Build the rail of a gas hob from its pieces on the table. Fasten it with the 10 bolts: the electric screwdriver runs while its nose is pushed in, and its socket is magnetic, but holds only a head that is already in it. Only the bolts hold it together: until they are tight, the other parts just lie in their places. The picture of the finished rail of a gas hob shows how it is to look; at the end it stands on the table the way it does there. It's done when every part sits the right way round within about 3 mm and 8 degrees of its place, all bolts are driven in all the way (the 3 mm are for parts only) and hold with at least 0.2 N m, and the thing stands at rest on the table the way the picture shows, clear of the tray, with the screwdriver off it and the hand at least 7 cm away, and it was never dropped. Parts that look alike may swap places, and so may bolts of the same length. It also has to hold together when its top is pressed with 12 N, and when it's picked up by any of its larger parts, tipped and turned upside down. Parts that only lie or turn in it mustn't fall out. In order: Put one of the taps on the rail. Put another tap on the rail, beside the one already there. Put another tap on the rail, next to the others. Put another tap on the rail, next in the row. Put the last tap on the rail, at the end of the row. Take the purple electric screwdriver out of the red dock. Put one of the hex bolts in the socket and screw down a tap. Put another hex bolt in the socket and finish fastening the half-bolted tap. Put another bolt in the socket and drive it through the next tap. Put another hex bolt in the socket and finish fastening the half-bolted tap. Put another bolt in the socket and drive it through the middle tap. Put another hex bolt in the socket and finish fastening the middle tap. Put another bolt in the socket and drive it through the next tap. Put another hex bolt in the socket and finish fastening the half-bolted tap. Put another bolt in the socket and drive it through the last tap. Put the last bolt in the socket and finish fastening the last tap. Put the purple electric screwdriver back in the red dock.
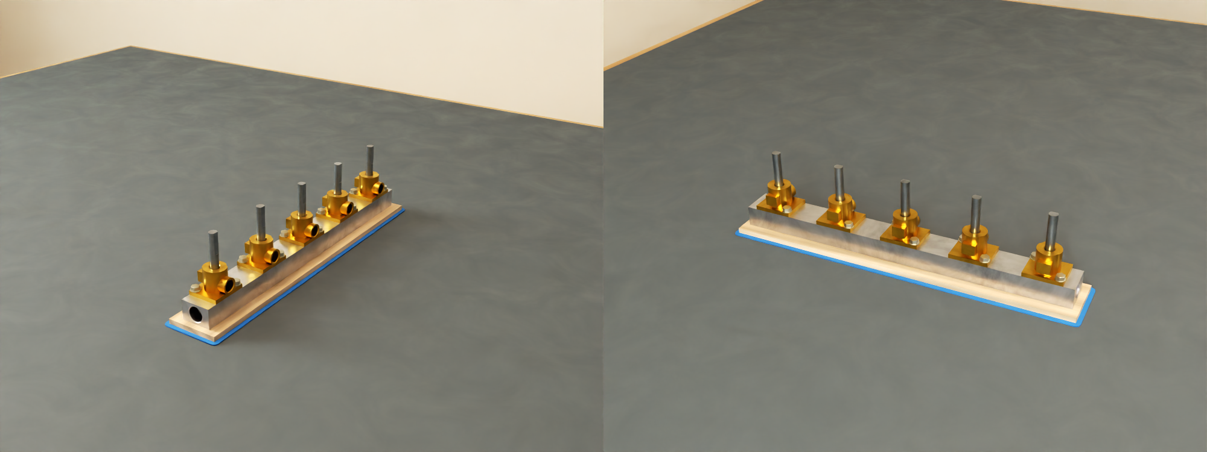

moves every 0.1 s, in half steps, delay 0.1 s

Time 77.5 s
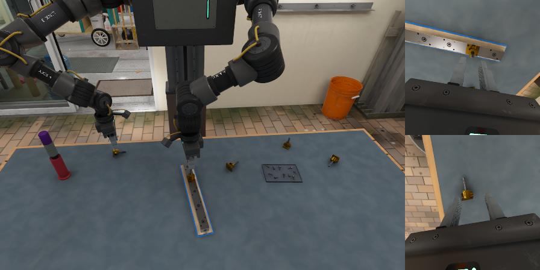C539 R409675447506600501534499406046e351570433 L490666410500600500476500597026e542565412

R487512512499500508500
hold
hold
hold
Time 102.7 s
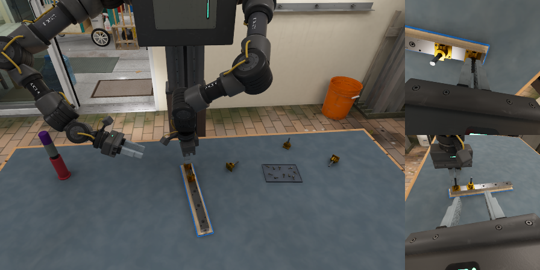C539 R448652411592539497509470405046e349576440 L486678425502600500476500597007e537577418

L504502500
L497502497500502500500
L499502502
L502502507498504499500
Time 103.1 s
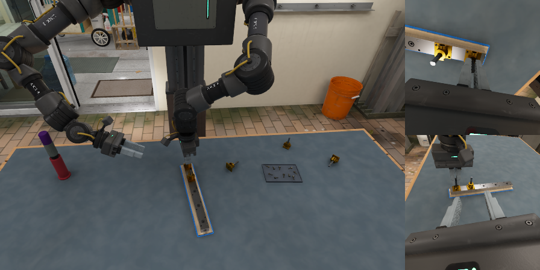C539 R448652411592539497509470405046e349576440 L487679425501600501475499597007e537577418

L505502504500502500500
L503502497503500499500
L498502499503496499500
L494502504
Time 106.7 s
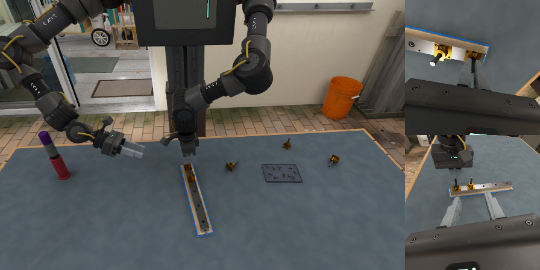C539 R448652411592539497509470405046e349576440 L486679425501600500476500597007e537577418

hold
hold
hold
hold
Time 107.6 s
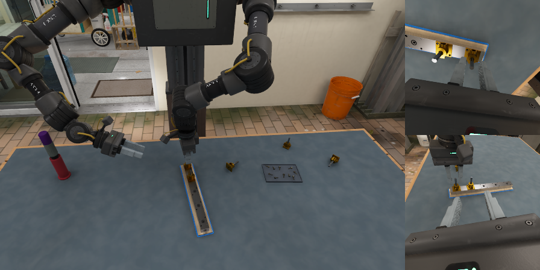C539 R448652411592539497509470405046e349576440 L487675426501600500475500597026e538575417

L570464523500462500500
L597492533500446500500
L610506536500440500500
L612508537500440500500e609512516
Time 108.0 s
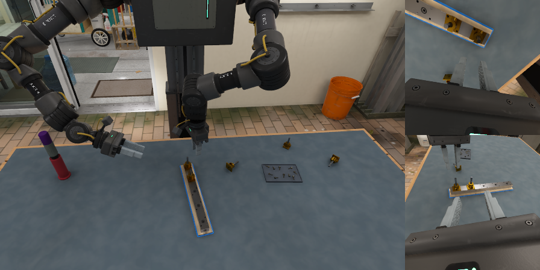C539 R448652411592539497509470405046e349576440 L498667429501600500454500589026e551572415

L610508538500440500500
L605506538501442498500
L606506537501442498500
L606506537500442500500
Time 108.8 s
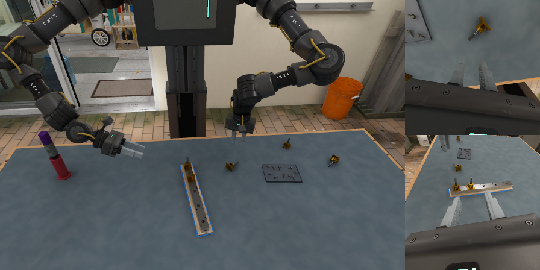C539 R448652411592539497509470405046e349576440 L541669444500600500404500527026e595575430

L606504537500440500500
L606504537500440500500
L608504537500442500500
L609504535500442500500
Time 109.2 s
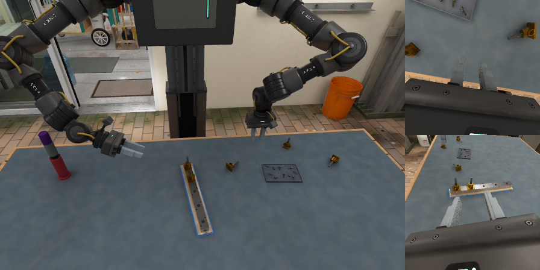C539 R448652411592539497509470405046e349576440 L564670452500600500402500481026e622570453

L609504535500442500500
L605504534500444500500
L598504534500446500500
L587504529500452500500
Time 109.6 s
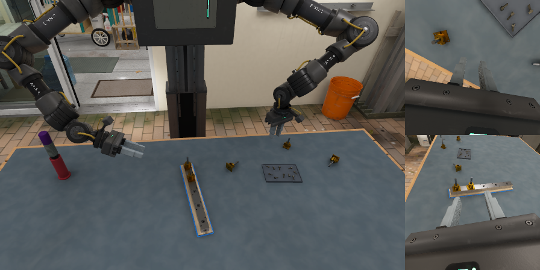C539 R448652411592539497509470405046e349576440 L583671458500600501414501449026e633564470

L572504524498460499500
L553502518498470499500
L538502513500478500500
L522500509500486500500
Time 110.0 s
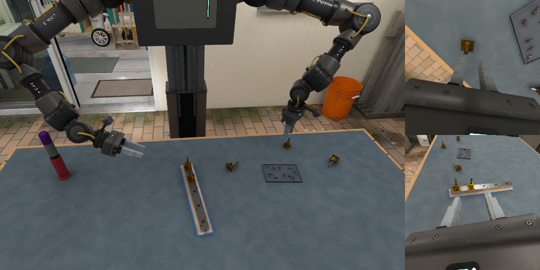C539 R448652411592539497509470405046e349576440 L598672464500600500432500427026e639558484

L511500504500494500500
hold
hold
hold
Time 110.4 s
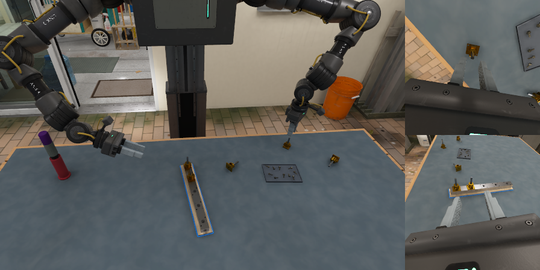C539 R448652411592539497509470405046e349576440 L601672465500600500436500423026e640557486

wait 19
L500504500e499498491
L499514502500498500500
L500526500500496500500
L499536502500496500500
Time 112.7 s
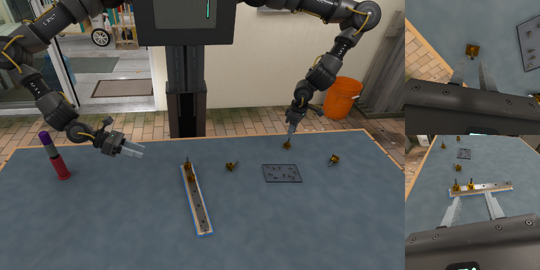C539 R448652411592539497509470405046e349576440 L601674465500600500437500422026e639558484

L498540499500496500500
L497542501
L500536500
L499528502
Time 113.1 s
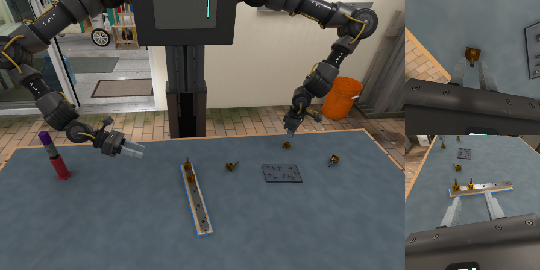C539 R448652411592539497509470405046e349576440 L601682465500600501439501421026e637563482

L500518500
hold
hold
hold
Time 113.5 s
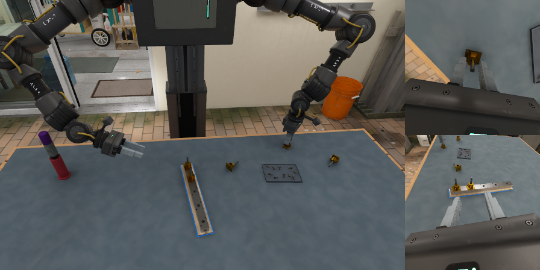C539 R448652411592539497509470405046e349576440 L600685465500600500439500421026e636565481

L500500500500500500474
hold
L500500500
hold
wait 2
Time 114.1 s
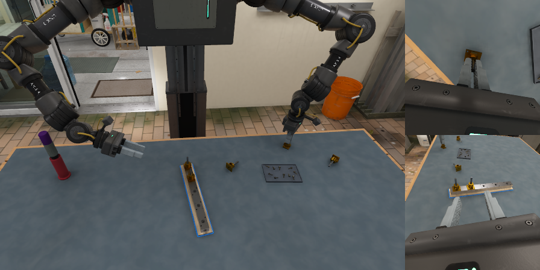C539 R448652411592539497509470405046e349576440 L600685465500600501439501421007e636565481

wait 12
L500494500
L500478500
L495460496
L479442488500496500500
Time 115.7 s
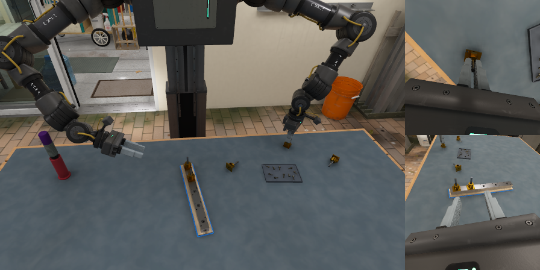C539 R448652411592539497509470405046e349576440 L600681465500600500439500421007e637563482

L459442473500490500500
L432460454500482500500
L413482441500478500500e464528411
L403494435500476500500
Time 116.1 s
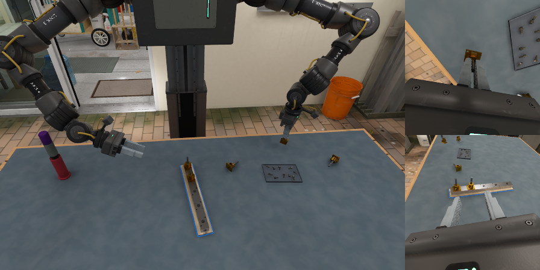C539 R448652411592539497509470405046e349576440 L591673459500600500445500416007e637561479

L400494436500476500500
L402494438500476500500
L403492439500476500500
L404492437500476500500
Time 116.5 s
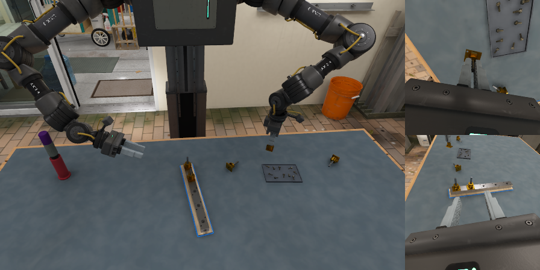C539 R448652411592539497509470405046e349576440 L572672446500600499460500408007e626569459

L404492437502476501500e414518407
L405494435500476500500
L406494438500478500500
L404494437500476500500
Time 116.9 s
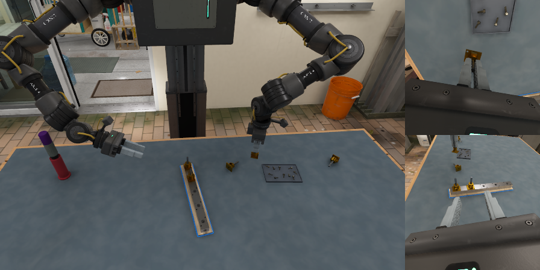C539 R448652411592539497509470405046e349576440 L553671433500600500475500403007e610573441

L403492439500476500500
L403492439500476500500
L402492438500478500500
L400492436500476500500e399500450
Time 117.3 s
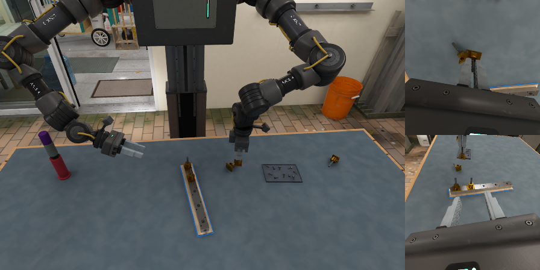C539 R448652411592539497509470405046e349576440 L532669419500600500493500400007e587576426

L402492438498476499500
L403492439498476499500
L405492440500478500500
L406492438500478500500
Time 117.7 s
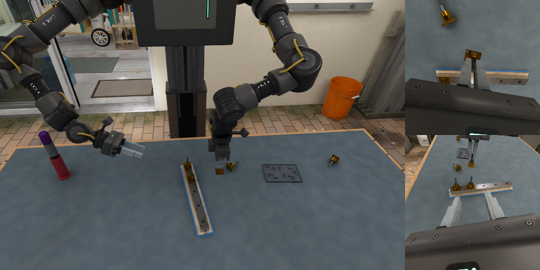C539 R448652411592539497509470405046e349576440 L515668409500600500508500400007e572576420

L413496443497478501500
L424504452497480501500
L442516462498486499500
L463530475500492500500
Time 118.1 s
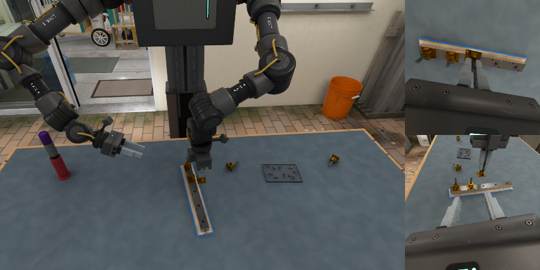C539 R448652411592539497509470405046e349576440 L499668398500600500522500402007e553576417

L480540486500494500500
L493538495
L499528497
L502514501
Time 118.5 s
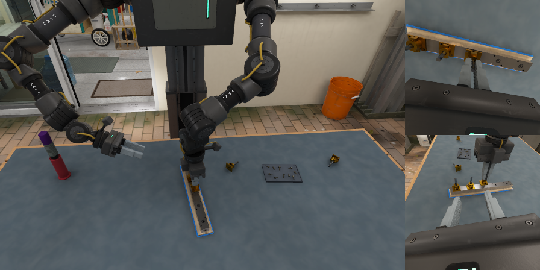C539 R448652411592539497509470405046e349576440 L495676395501600500525500403007e543580419

hold
hold
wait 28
L500500500
L498504499500502500500
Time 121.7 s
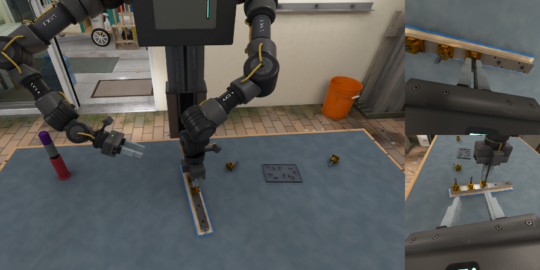C539 R448652411592539497509470405046e349576440 L495676395500600500525500403007e543580419

L496508499
L498508499500502500500
L500506500
L502506501
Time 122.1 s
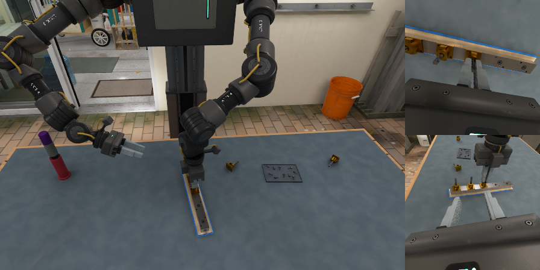C539 R448652411592539497509470405046e349576440 L494678395500600500524500403007e542581419

hold
L502506501
hold
hold
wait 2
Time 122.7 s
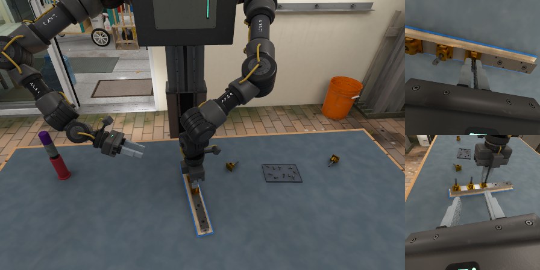C539 R448652411592539497509470405046e349576440 L494678395500600500524500403007e542581419

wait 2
L500504500
L499502497
L500502494
L501502492498500499500
hold
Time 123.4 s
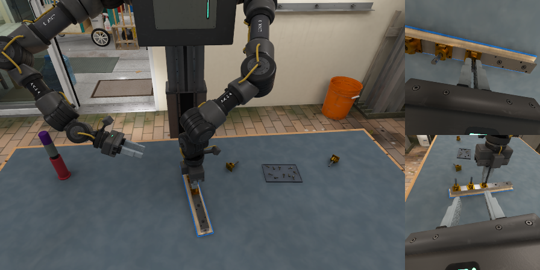C539 R448652411592539497509470405046e349576440 L494678394500600500524500403007e541581419

L501502498500498500500
L500502504500500500500
L498502510500502500500
L497502507
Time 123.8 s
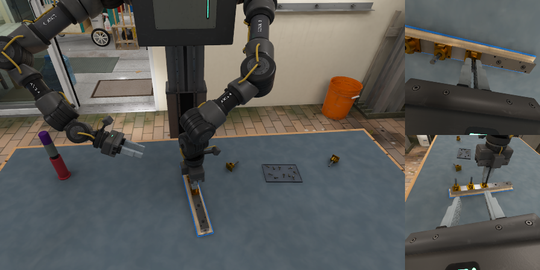C539 R448652411592539497509470405046e349576440 L494678394501600500524499403007e541581419

L493502502
L498502499502498501500
L506500500500496500500
L505500498500498500500
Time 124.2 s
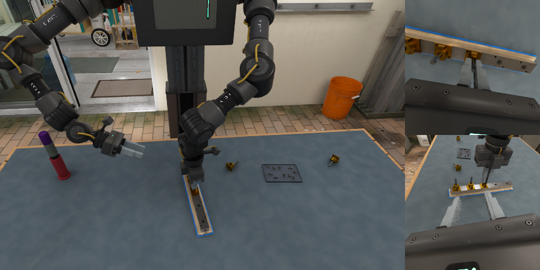C539 R448652411592539497509470405046e349576440 L494678394501600500525500403007e541581419

L498500495500502500500
L500500500e490492498
L502500505498504499500
L505500504
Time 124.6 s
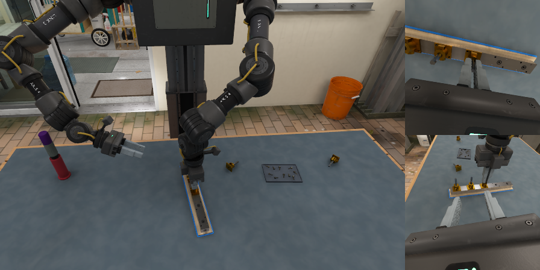C539 R448652411592539497509470405046e350576440 L494678394501600499523499403007e541580419

L505500498500500500500
L501500498503496499500
L495500502
hold
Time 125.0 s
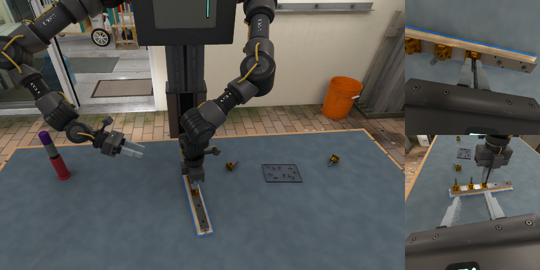C539 R448652411592539497509470405046e350576440 L494678394501600500525500403007e540580419

L499502502500502500500
hold
hold
hold
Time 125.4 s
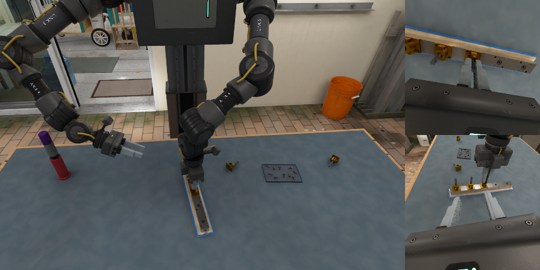C539 R448652411592539497509470405046e350576440 L494678394501600500524500403007e540580419

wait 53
L499502502500500500519
hold
hold
hold
L500498500
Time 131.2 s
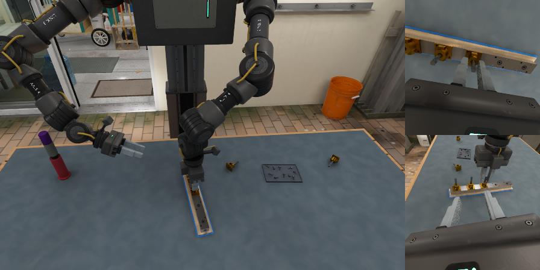C539 R448652411592539497509470405046e350576440 L494679394501600500524500403026e540580419

L500486500
L500470500
L501454498
L502448501
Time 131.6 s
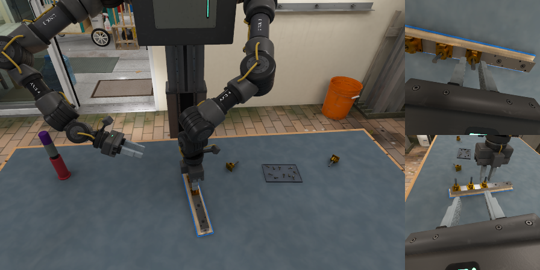C539 R448652411592539497509470405046e350576440 L494675394501600500524499403026e542578418

L502454501
L500466500
L500482500
L500494500
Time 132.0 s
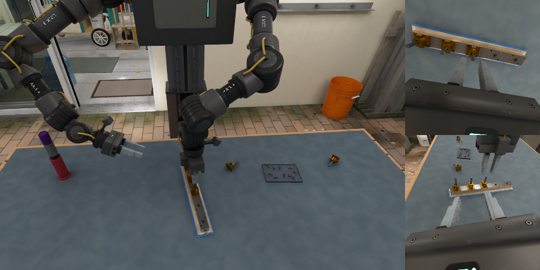C539 R448652411592539497509470405046e350576440 L494667394501600500524499403026e544575416

hold
hold
hold
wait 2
L502500501 B500500503
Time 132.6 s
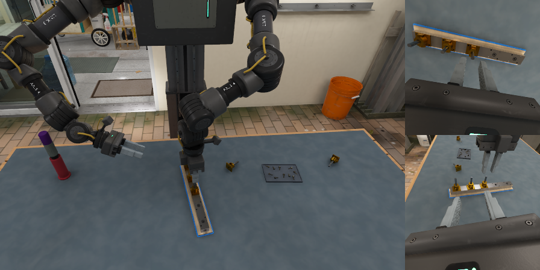C539 R448652411592539497509470405046e350576440 L494667394501600500524500403026e544574416

R508500497500498500500 L510500502500498500500 B500500514
R524500492500494500500 L528500504500494500500 B500500532
R548498486500488500500 L551500507500488500500 B500500549
R561498487499486502500 L565500510499486502500 B500500561
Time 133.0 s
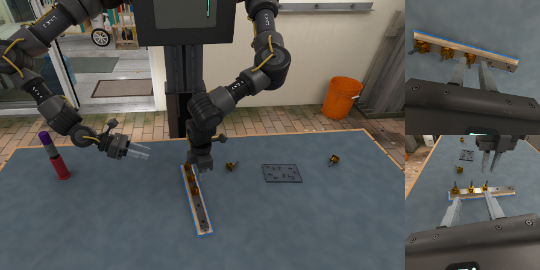C539 R457652408592538504517470406046e354576433 L504666396502600500532499405026e551574419

R555498491499486502500 L560502512499486502500 B500500564
R535500498 L538500513 B500500561
R506500502e511498489 L506498507 B500500550
R478500502500504500500 L478498496500504500500 B500500536
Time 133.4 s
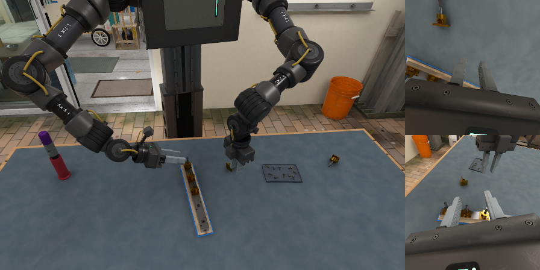C539 R486652405588539527540470414046e379578407 L534667405501600500555499416026e577575436

R455500500501510498500 L455498483501510498500 B500500517
R443500497501514498500 L444498474501514498500e439488474
R444500500500514500500 L444498474500514500500
R461498500500510500500 L460500482500510500500
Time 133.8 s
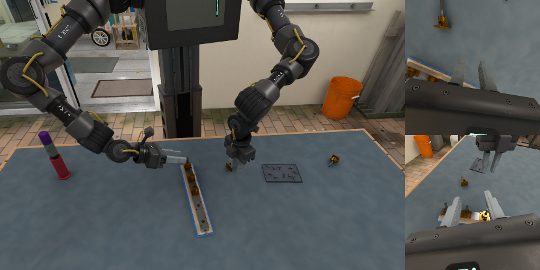C539 R482652405589539526539470413046e381577402 L531667404501600500553500415026e576575439

R482500502 L481500493
R496500500500502500500 L496500499500502500500
hold
hold
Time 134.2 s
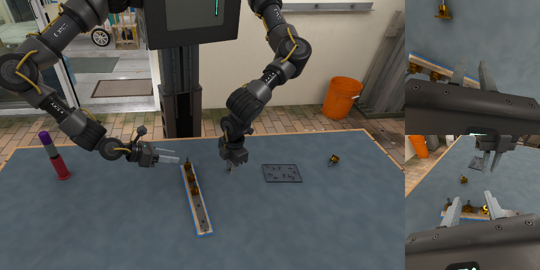C539 R478652405589539523536470412046e376575405 L527667403501600500550500413026e569574437

hold
hold
hold
hold
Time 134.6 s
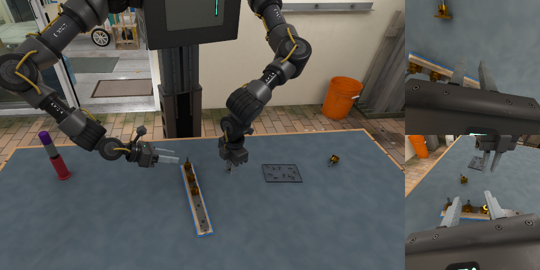C539 R478652405589539523535470412046e376575405 L527667402501600500550500413026e570574437

hold
hold
hold
hold
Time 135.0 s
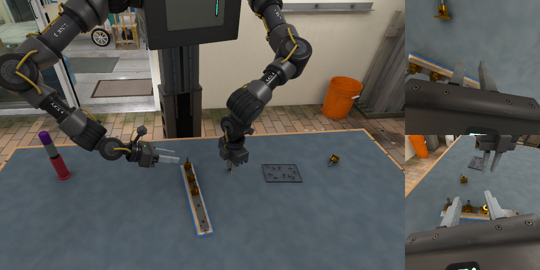C539 R478652405589539523535470412046e376575405 L527667402501600500550500413026e570574437

hold
hold
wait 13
L500500500500500500524
L501502509
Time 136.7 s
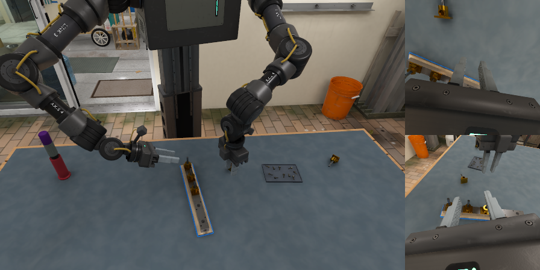C539 R478652405589539523535470412046e376575405 L527667402501600500550500413026e570574437

L503508520500498500500
L507518543500494500500
L510526562500492500500
L512532575500490500500
